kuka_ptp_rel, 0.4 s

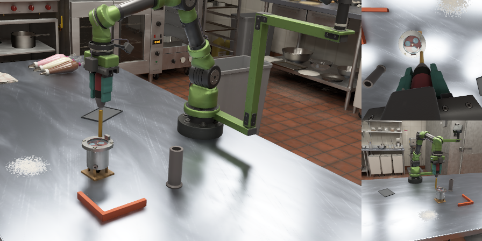R joints -14 24 -3 79 -152 -91 -157, 452 87 229, 2 -1 -100, 24 -97 1, 36. Camera 1037 1230 657, -57 -74 -36, -81 59 6

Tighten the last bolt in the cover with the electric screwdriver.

PTP_REL {A1 0.20, A2 -0.07, A3 0.04, A4 -1.92, A5 0.98, A6 -2.56, A7 0.91}
GRIP(25.6)
